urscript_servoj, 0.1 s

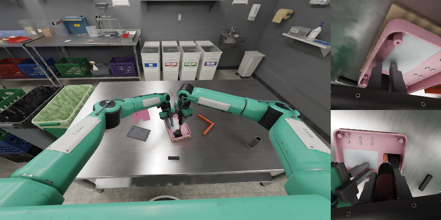R joints 73 32 -82 99 -105 91 125, 580 -117 159, -1 0 -100, -87 -50 1, 30. L joints 74 -1 -104 43 119 -79 -113, 624 -60 41, -43 -25 -87, 50 -87 0, 14. Torso joints 669. Base. Camera 138 -4 701, 70 -2 -72, -3 -100 0
servoj([1.2689, 0.5568, -1.4262, 1.7207, -1.8256, 1.5910, 2.1891]) # right
rq_move(186) # right
servoj([1.2986, -0.0144, -1.8212, 0.7432, 2.0746, -1.3742, -1.9697]) # left
rq_move(222) # left
set_torso([0.669])
set_base([0.000, 0.000, 0.0000])

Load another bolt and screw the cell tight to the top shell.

servoj([1.2774, 0.5590, -1.4176, 1.7264, -1.8144, 1.5998, 2.1914]) # right
rq_move(233) # right
servoj([1.2963, -0.0147, -1.8226, 0.7434, 2.0733, -1.3722, -1.9696]) # left
set_base([0.000, 0.000, 0.0003])
